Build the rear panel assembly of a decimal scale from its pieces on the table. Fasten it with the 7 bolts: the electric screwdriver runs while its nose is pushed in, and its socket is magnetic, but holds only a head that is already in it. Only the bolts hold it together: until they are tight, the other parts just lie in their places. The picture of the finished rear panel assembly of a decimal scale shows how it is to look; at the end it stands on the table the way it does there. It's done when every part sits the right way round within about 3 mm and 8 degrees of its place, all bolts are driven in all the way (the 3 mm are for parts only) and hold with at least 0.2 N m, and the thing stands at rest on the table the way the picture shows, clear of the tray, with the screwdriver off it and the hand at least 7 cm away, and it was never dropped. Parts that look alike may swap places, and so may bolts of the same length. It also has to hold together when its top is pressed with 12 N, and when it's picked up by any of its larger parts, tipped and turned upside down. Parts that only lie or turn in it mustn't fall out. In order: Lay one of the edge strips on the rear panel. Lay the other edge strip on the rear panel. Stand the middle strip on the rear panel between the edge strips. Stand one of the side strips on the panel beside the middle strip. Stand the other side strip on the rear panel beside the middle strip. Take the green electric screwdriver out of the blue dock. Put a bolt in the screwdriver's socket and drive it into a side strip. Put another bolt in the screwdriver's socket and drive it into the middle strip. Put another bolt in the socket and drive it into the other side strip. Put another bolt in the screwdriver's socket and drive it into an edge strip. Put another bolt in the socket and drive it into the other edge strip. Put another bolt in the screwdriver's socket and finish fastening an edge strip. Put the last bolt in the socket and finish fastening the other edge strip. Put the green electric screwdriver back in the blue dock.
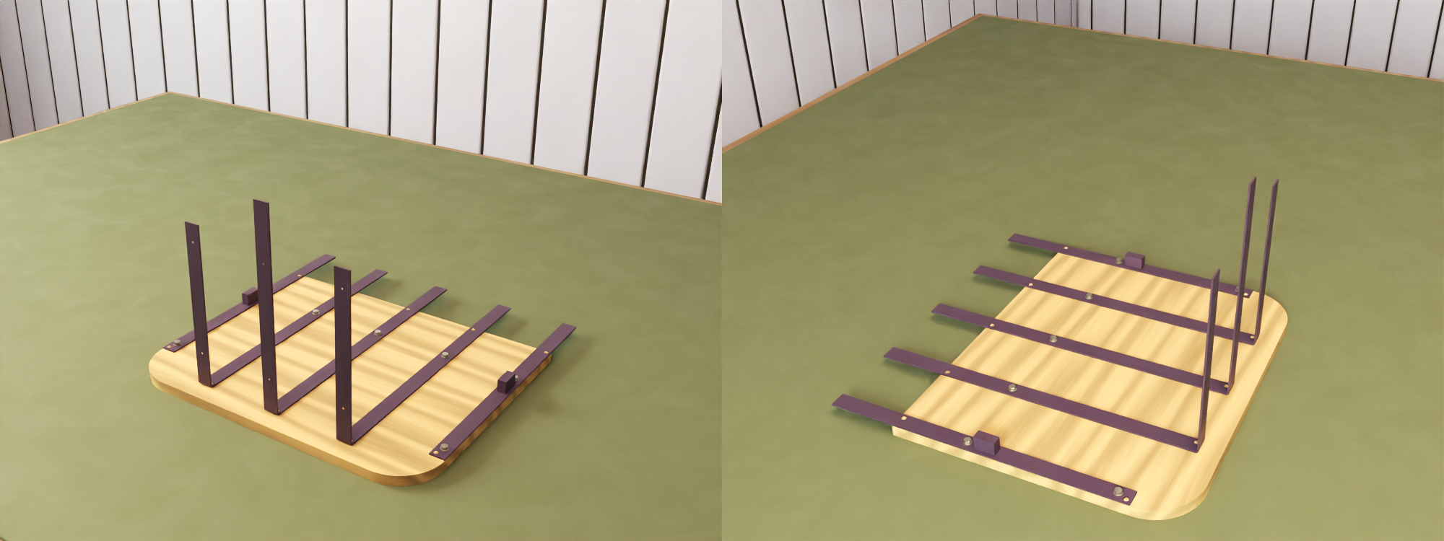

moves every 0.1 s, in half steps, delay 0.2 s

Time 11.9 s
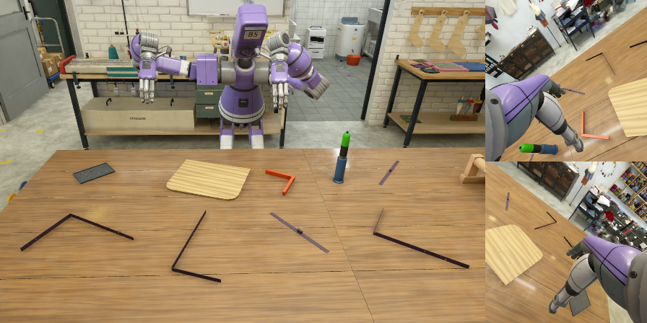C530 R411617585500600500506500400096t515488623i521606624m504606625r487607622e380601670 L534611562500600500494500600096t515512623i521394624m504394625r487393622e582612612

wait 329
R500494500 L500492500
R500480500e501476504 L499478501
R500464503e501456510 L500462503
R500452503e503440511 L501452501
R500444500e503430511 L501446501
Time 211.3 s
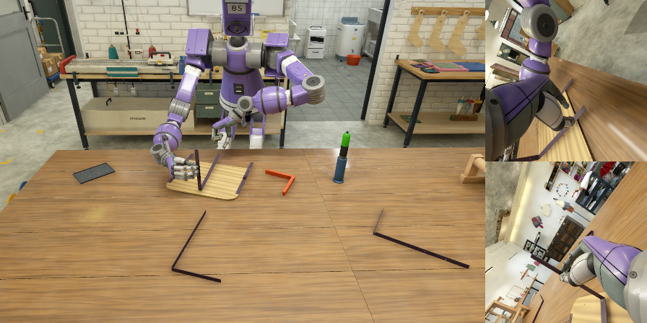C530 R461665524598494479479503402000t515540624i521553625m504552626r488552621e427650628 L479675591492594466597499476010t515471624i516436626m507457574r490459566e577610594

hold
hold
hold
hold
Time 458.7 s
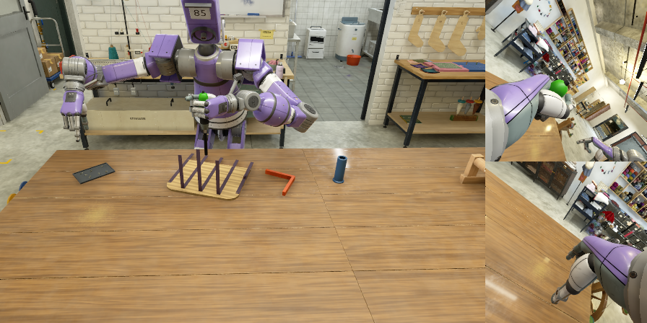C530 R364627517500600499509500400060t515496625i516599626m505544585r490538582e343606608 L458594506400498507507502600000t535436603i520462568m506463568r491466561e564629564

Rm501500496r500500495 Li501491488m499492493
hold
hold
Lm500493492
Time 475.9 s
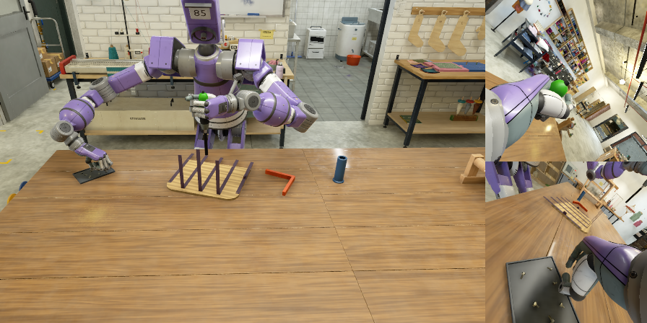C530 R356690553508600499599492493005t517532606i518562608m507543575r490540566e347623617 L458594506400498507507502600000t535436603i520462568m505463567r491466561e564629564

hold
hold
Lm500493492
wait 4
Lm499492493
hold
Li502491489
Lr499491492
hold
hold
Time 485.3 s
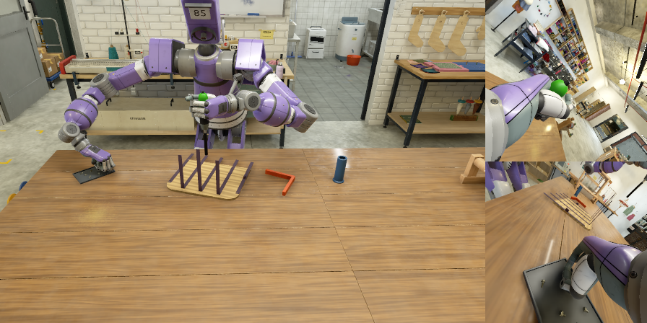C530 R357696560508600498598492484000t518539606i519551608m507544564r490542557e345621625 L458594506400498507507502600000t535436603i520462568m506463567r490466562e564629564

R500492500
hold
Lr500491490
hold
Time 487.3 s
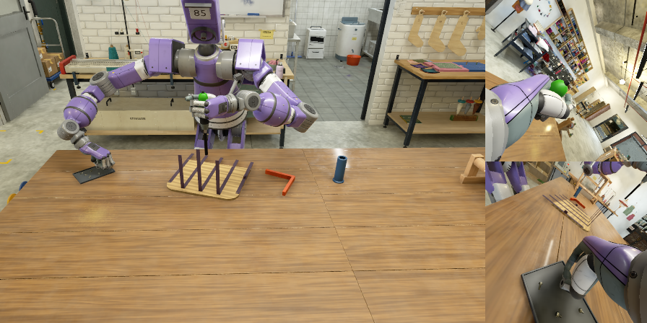C530 R357693560508600498598492484000t518539606i519551608m507545564r490543556e344619626 L458594506400498507507502600000t535436603i520462568m505463568r490466561e564629564

hold
hold
Lm500493492
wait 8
Rt500504498 Li501491490m501493492
hold
hold
Lm500493492
hold
Lr500490492
hold
hold
hold
hold
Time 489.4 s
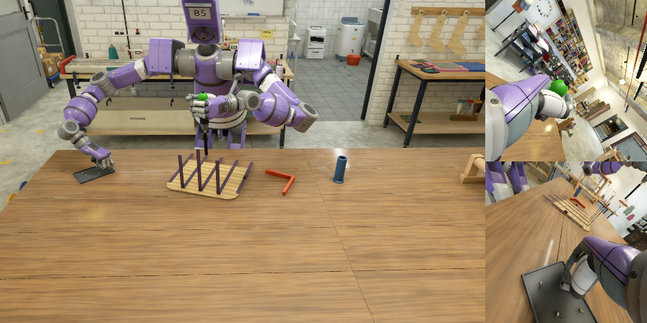C530 R357693560508600498598492484000t517539606i519551608m507545564r490543556e344619626 L458594506400498507507502600000t535436603i520462568m506463568r491466561e564629564

R500496500 L494498500500502500500
R501480499 L477498500500508503500m499493492r499491492
R506462492497500500500 L459496501500516506500
R516450479493496496500 L445498500503524509500
R527448465487492493500 L441498496507528510500i501491489
R538460453482490490500 L451500492510526510500
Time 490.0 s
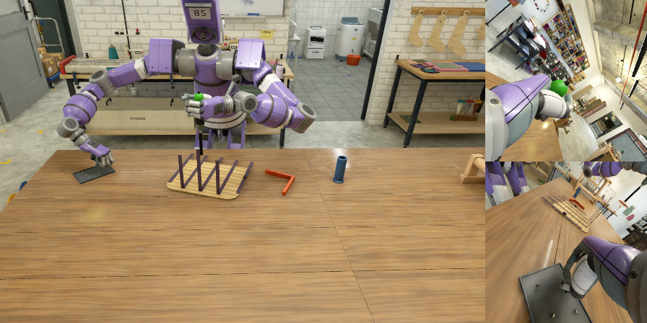C530 R357689560508600498598492484000t517539606i519551608m507545564r490543556e344617627 L453593507401496514513502599000t535436603i520462568m505463568r491466561e561629561

R543476444479488487500 L466500491513524507500m500493492
R548488440476486487500 L476500495514524506500
R551492440475486488500 L476498495513522507500
R552490444476488490500 L470498495513522507500
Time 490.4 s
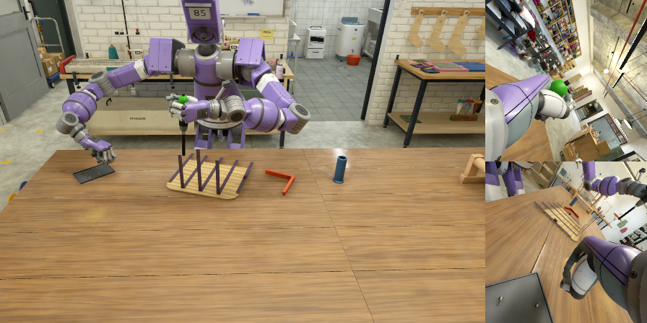C530 R365681550515598487598483492000t517539606i519551608m507545564r490543556e345619623 L443593506406487532532497595000t535436603i520462568m505463568r491466561e553627554

R555484447473490490500 L460498497513524507500
R554478456473492490500e510516485 L448496498514526509500e427512476
R559472463472492491500 L434492500513528510500
R560464473472494494500 L421492501513530510500r499491492
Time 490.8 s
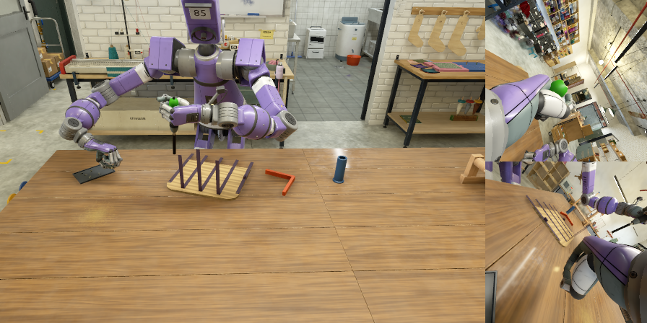C530 R377678537525592471597475505000t517539606i519551608m507545564r490543556e349627617 L437592506414477546549491587000t535436603i520462568m505463567r491466561e541634551

R560458484472494497500 L419492503511528509500m501493492
R561452494470494498500 L431498506508522509500
R564454500470492501500 L448502506507516507500
R565452504472492502500 L460508508506512503500
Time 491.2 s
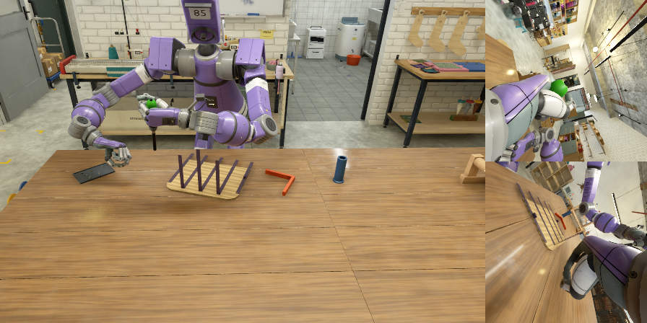C530 R390670530531583454595473516000t517539606i519551608m507545564r490543556e350629617 L422591506428466560567487573000t535436603i520462568m505463567r491466561e520635546

R565452507473490504500e493490510 L470508509504510501500m500493492
R566452508474490505500 L477512508501506501500
R564454508473490507500 L483514508501504501500
R558456511476490507500 L490514507
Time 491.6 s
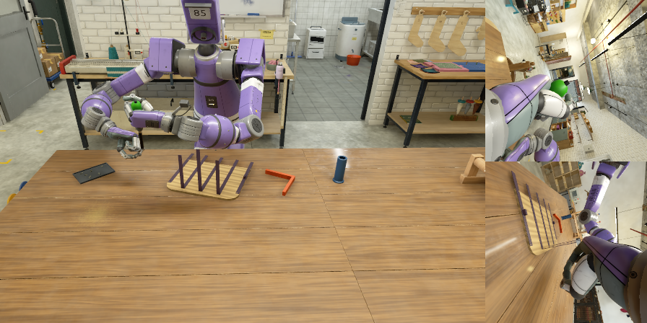C530 R404660529532573440594480526000t517539606i519551608m507545564r490543556e349628620 L413592508436460566575487565000t535436603i520462568m506463567r491466561e509635545

R548464512480492505500 L493512507e500502503
R538472511486494503500 L497510506
R525482506490496501500 L500506503
R511492503496496501500 L500502500
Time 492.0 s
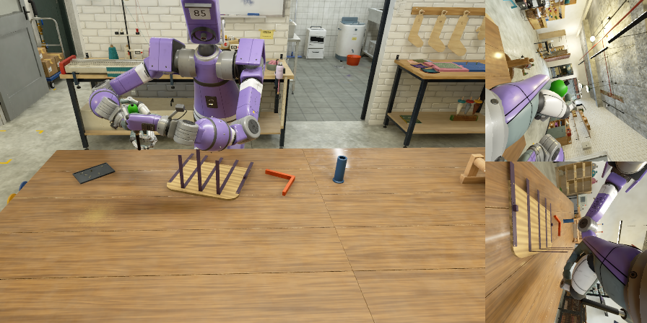C530 R416650531533564430593490535000t517539606i519551608m507545564r490543556e348627620 L410595510438459567577487563000t535436603i520462568m506463567r491466561e506636546

L500498500500502500500
L499498501m499493492
hold
L500500500
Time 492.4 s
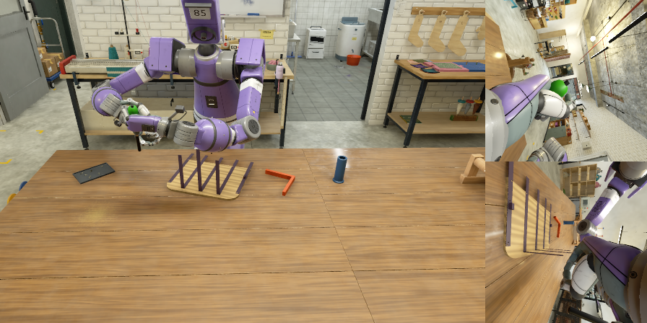C530 R419648532534561428592493538000t517539606i519551608m507545564r490543556e348627619 L410596510438458567577487563000t535436603i520462568m506463567r491466561e506636547

hold
Lm500493492
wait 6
Lm501493492
hold
hold
hold
Lr499490493
Rt500503499 Lm500493492
hold
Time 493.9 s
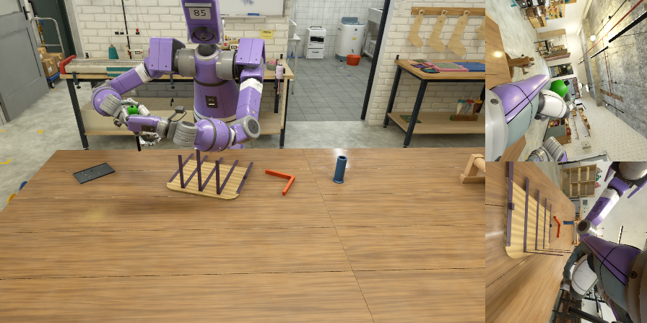C530 R419648532534561428592493538000t517539606i519551608m507545564r490543556e348627619 L410596510439458567577487562000t535436603i520462568m506463567r491466561e506636547

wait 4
Lr499491492
hold
R499500499500498500500
R496500499500494497500 Lm499493492
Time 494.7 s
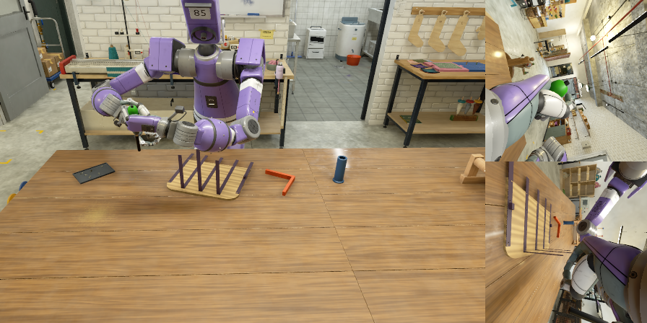C530 R419648532534561428592493538000t517539606i519551608m507545564r490543556e348627619 L410596510439458567577487562000t535436603i520462568m506463567r490466561e506636547

R492498500503488494500
R489498500504484493500
R489496500503480492500
R487496498503476489500 Lm500493492
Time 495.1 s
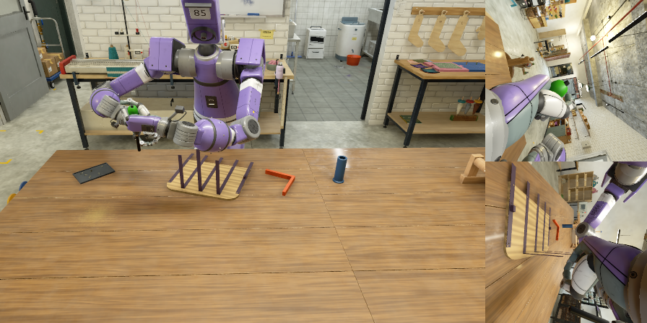C530 R418647532540561432589490544000t517539606i519551608m507545564r490543556e349628618 L410596510439458567577487562000t535436603i520462568m505463567r490466561e506636547

R484494498504476487500
R484496498506476489500
R484496498504474490500
R486496497503474489500
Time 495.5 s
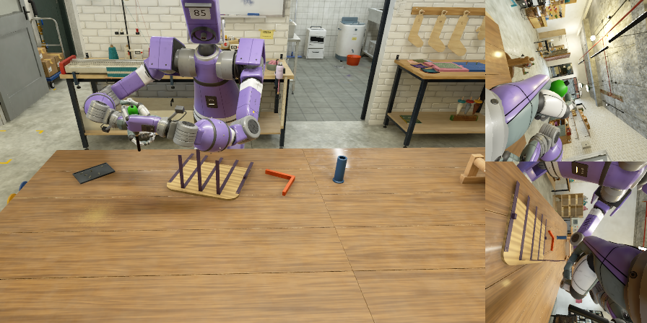C530 R415646532556558441580481558000t517539606i519551608m507545564r490543556e351631614 L410596510439458567577487563000t535436603i520462568m505463567r490466561e506636547

R486496497503476489500 Lm501493492
R487496498504476490500
R487496498506478492500 Lr499491491
R490498498504482493500
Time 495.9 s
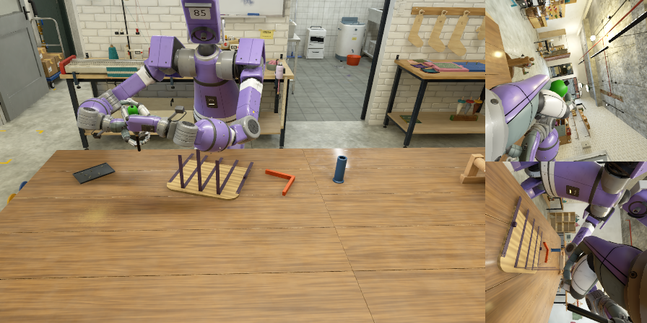C530 R413645532571554455566474571000t517539606i519551608m507545564r490543556e355633606 L410596510439458567577487563000t535436603i520462568m506463567r490466561e506636547

R493498498503486494500
R494498500501490496500
R497500500
Lr499491492
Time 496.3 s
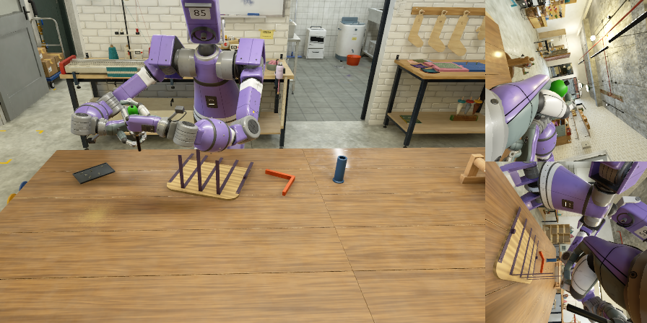C530 R411645532579551466554469578000t517539606i519551608m507545564r490543556e358634599 L410596510439458567577487563000t535436603i520462568m506463567r490466561e506636547

hold
Lm500493492
hold
hold
hold
hold
Lm499493493
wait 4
Li502491490m500493492r500490492
hold
hold
hold
Lm501493492
hold
hold
hold
Li501491489
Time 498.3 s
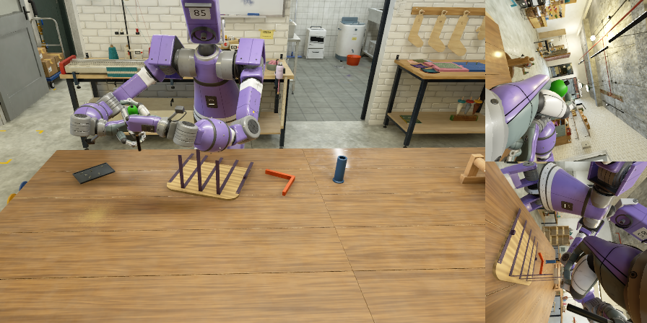C530 R411645532579551467553468578000t517539606i519551608m507545564r490543556e359634598 L410596510439458567577487562000t535436603i520462568m506463567r491466561e506636547

Lr499491493
Lm499493492
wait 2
Lr499491492
hold
Li501491489
hold
Rt501507497i502493495
Rt501510495i502490493
Rm500500499
Rt501510494i502489492 Lm501493492
hold
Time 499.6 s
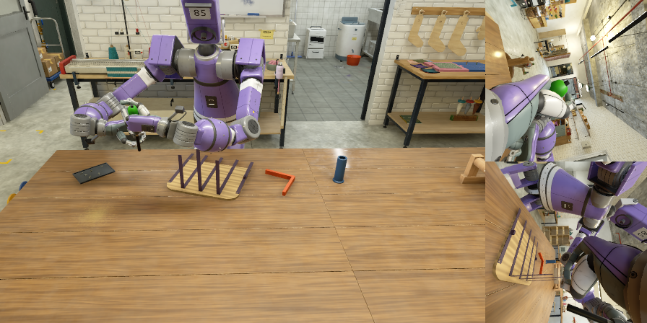C530 R411645532579551467553468578000t517539606i519551608m507545564r490543556e359634598 L410596510439458567577487562000t535436603i520462568m505463567r491466561e506636547

Rr500501499
hold
hold
hold
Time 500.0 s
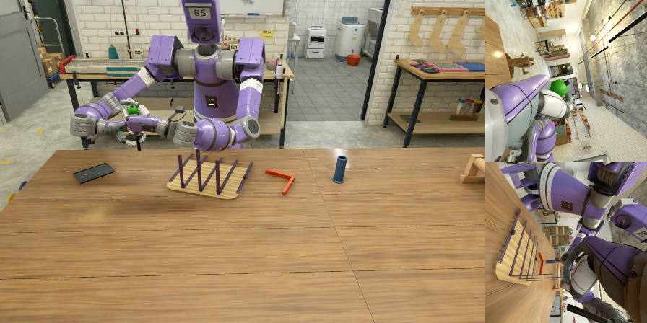C530 R411645532579551467553468578000t517539606i520551608m507545563r490543556e359634598 L410596510439458567577487562000t535436603i520462568m506463567r491466561e506636547

hold
R500500497 Lm500493492
R502502487497502494500
R505506476494502491500e510504485
R505508470495504489500 Lm499493492
R505506468495504489500t502510494
R506506469493504490500
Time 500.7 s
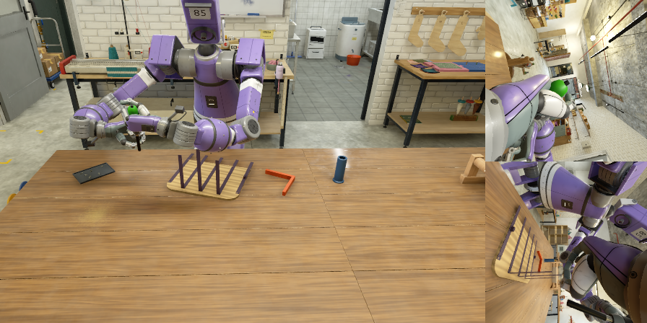C530 R411645530581548465553468578000t517539606i520551608m507545563r490544556e360634596 L410596510439458567577487562000t535436603i520462568m506463567r491466561e506636547

R506508469492506489500
R505508470493506487500
R505506470495504489500
R505500476496502493500 Li500491490
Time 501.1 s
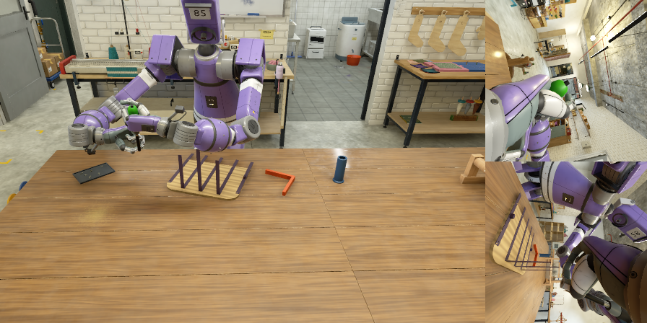C530 R413646523583539460553467578000t518539606i520551608m507545563r490544556e364636592 L410596510439458567577487562000t535436603i520462568m505463567r491466561e506636547

R505496485497502497500
R502496493 Lm501493492r499491492
R500496497
R500496500 Li501491489
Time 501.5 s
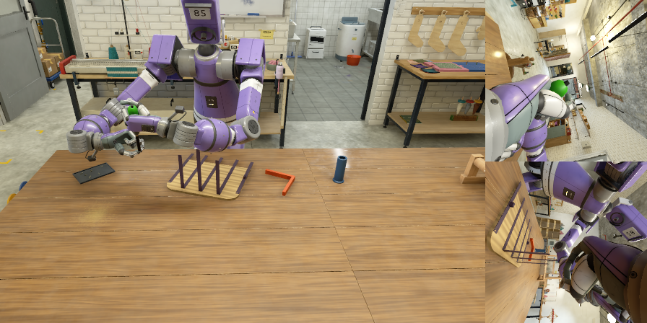C530 R414646517585533458552466578000t518539606i520551608m507545563r490544556e367637588 L410596510439458567577487562000t535436603i519462568m505463567r491466561e506636547

R501496499
hold
R504498499 Li502491489
hold
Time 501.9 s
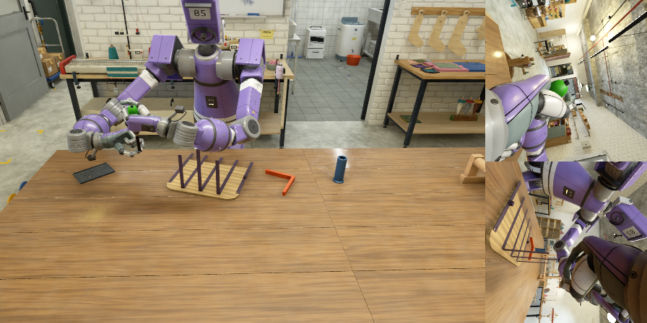C530 R414646517584533457553466578000t518539606i520551608m507545563r490544556e368637587 L410595510439458567577487562000t535436603i519462568m506463567r490466561e506636546

R504500499
hold
R503500497
R503500497 Lm499493493
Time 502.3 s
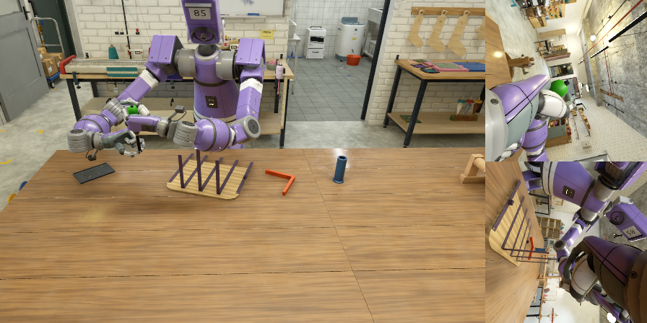C530 R414646517584533457553466578000t518539606i520551608m507545563r490544556e368637587 L410595510439459567577487562000t535436603i520462568m506463567r490466561e506636546

hold
R501500499
hold
Lm500493492
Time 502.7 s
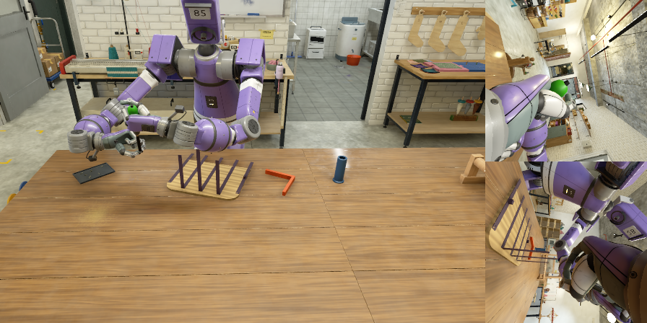C530 R415646516584533457552466578000t518539606i520551608m507545563r490544556e368637587 L410596510439459567577487562000t535436603i520462568m505463567r490466561e506636546

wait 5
Li501491489
hold
R499498501503498503500
R499498501506498509500
R499498499510496516500 Lm501493492
R499496499512492519500
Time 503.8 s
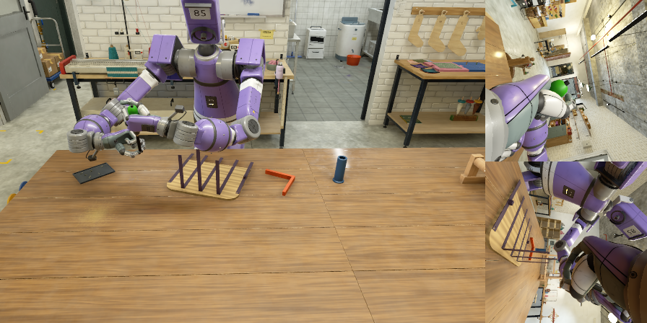C530 R415646516584534458552466578000t518539606i520551608m507545563r490544556e368637587 L410596510439459567577487562000t535436603i520462568m505463567r490466561e506636546

R500496500514492520500
R500496500512494521500
R500496500507500516500e490482496
R500496500501508510500i502489493
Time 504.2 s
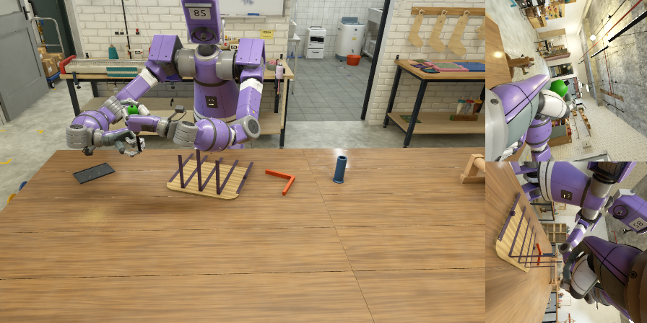C530 R414646517580549466553466578000t518539606i520551608m507545563r490544556e368633583 L410595510439459567577487562000t535436603i520462568m506463567r490466561e506636546

R501498501500516508500 Lm500493492
R500498503496520510500
R501498501494524511500t501511494i502490493
R501500501496528513500
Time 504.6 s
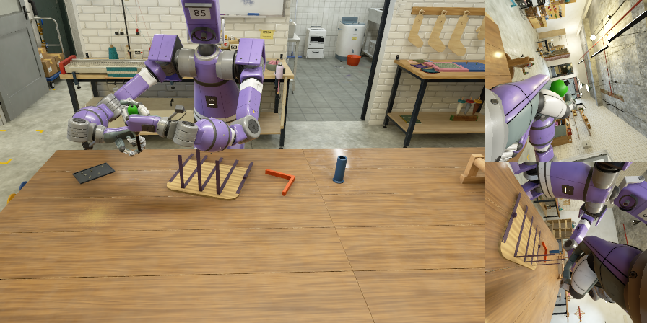C530 R414646516573556461562470573000t518539606i519551608m507545563r490544556e365631585 L410596510439459567577488563000t535436603i520462568m506463567r490466561e506636546

R501500501494530514500 Lm499493492
R501500501494530514500
R501498501496530513500
R501498501496530513500e474486539
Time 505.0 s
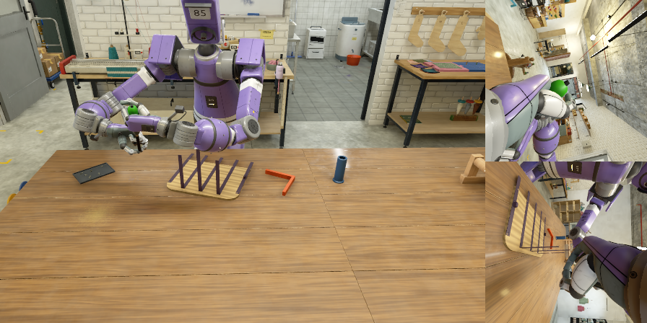C530 R414646516557561445578480559000t519539606i520551608m507545563r490544556e359632595 L410596510439459567577488562000t535436603i520462568m505463567r490466561e506636546

R501500501494530514500
R501500501494530514500 Lr499490493
R501500501494528514500
R503500500494528514500
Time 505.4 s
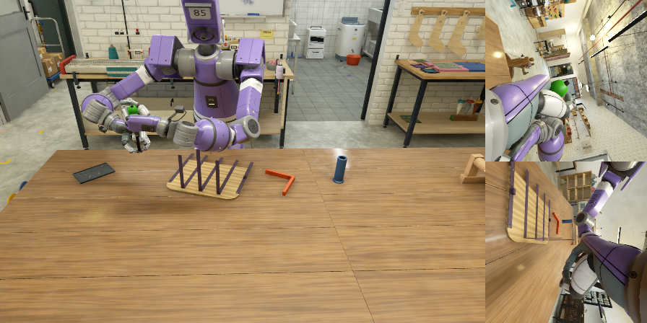C530 R413646516536564432591491540000t519539606i520551608m507545563r490544556e354630603 L410596510439459567577488563000t535436603i520462568m505463567r490466561e506636546

R503500500494530514500 Lm501493493
R503500500494530514500
R501500501495530515500
R501500501497530514500 Lm500493492
